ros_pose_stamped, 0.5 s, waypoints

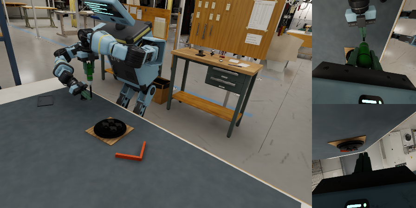R 442 74 872, -21 85 -48, -97 -24 1, 2. L 439 83 1053, 0 0 -100, -99 10 0, 33. Base. Camera 1126 1044 1466, -74 -49 -47, -59 80 10
right_pose: {position: {x: 0.4422, y: 0.0737, z: 0.8719}, orientation: {x: -0.676, y: 0.532, z: 0.403, w: 0.313}}
right_gripper: {position: 0.0016}
left_pose: {position: {x: 0.4395, y: 0.0827, z: 1.0528}, orientation: {x: -0.670, y: 0.742, z: 0.003, w: 0.000}}
left_gripper: {position: 0.0326}
base: {forward: 0.0000, left: 0.0000, turn_left: 0.000}

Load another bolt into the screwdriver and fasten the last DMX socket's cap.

right_pose: {position: {x: 0.4413, y: 0.0735, z: 0.8747}, orientation: {x: -0.675, y: 0.532, z: 0.403, w: 0.313}}
right_gripper: {position: 0.0000}
left_pose: {position: {x: 0.4405, y: 0.0835, z: 1.0540}, orientation: {x: -0.809, y: 0.587, z: 0.005, w: -0.001}}
left_gripper: {position: 0.0000}
base: {forward: 0.0000, left: 0.0002, turn_left: 0.000}
